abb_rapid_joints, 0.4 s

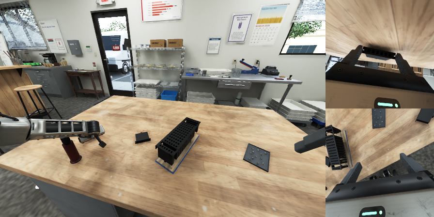R joints 117 77 -80 134 -82 98 77, 348 -280 291, 42 0 -91, -31 -94 -14, 108. L joints 93 63 -125 81 -137 57 -76, 519 560 24, 38 60 -71, -85 53 0, 93. Torso joints 334. Base. Camera 129 22 477, 87 22 -45, 24 -97 0
T_ROB_R: MoveAbsJ [117.1,77.3,-80.3,133.9,-81.5,98.1,77.2], vmax, fine, tool0;
T_ROB_R: g_MoveTo 108.0;
T_ROB_L: MoveAbsJ [92.8,63.4,-125.4,81.1,-136.9,56.6,-75.6], vmax, fine, tool0;
T_ROB_L: g_MoveTo 93.0;
Set_torso [334.0];
Set_base [0.0,0.0,0.0];

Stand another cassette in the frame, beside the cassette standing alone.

T_ROB_L: MoveAbsJ [95.5,62.7,-121.5,84.4,-135.5,60.1,-70.8], vmax, fine, tool0;
T_ROB_L: g_MoveTo 79.9;
